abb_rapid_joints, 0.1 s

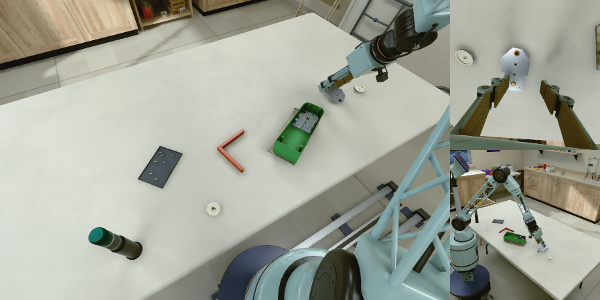R joints 23 37 116 69 21 70, 796 -212 68, 42 17 -89, -38 92 0, 80. Torso joints 7. Base. Head 2 57. Camera 50 213 664, 55 2 -84, 4 -100 0
MoveAbsJ [23.2,36.9,116.0,69.1,20.8,69.7], vmax, fine, tool0;
g_MoveTo 79.7;
Set_torso [6.9];
Set_base [0.0,0.0,0.0];
Set_head [2.5,56.6];

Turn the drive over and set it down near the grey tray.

MoveAbsJ [23.2,36.9,116.0,69.2,20.8,69.5], vmax, fine, tool0;
